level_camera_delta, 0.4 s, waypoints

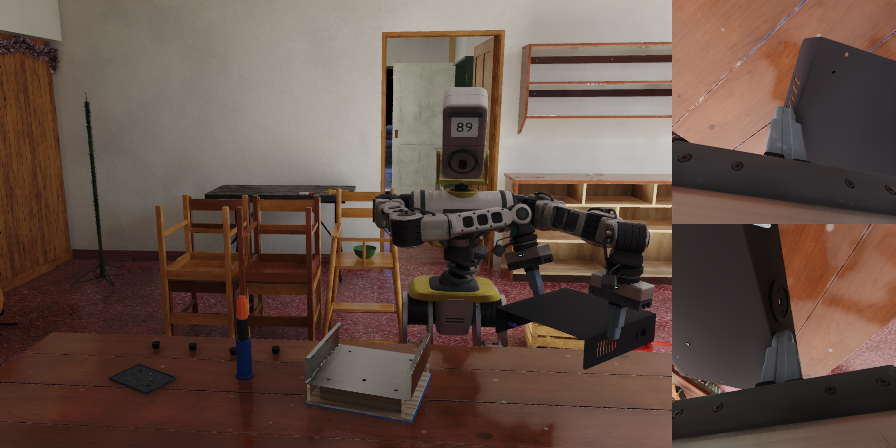R 516 481 1386, 22 92 -31, -51 39 77, 0. L 580 475 1121, -4 100 4, -54 -6 84, 0. Base. Camera 702, 0 21 98, 100 1 0

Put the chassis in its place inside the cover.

R496496487496504499500 L488499505503502501501 B493501355
